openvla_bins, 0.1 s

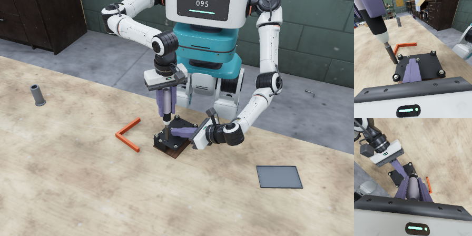R -35 -24 1052, -1 73 68, -93 25 -27, 30. L -7 54 1186, -75 0 66, 54 -57 62, 0. Base. Camera 918, -1 -73 -68

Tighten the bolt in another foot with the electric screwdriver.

118 122 134 128 128 128 1 128 128 128 128 128 128 0 128 128 128
